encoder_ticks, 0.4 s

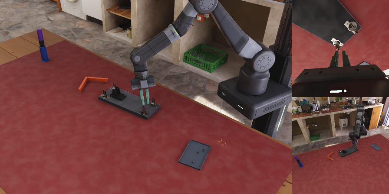R joints 18 53 71 24 62 -101, 596 -153 87, 5 36 -93, -95 32 7, 12. Torso joints 438. Base. Camera 1177 883 971, -40 -71 -59, -87 49 0
2254,2647,2855,2322,2759,895,12,438,0,0,2048

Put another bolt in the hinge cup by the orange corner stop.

2232,2590,2953,2394,2673,1166,12,438,0,0,2048
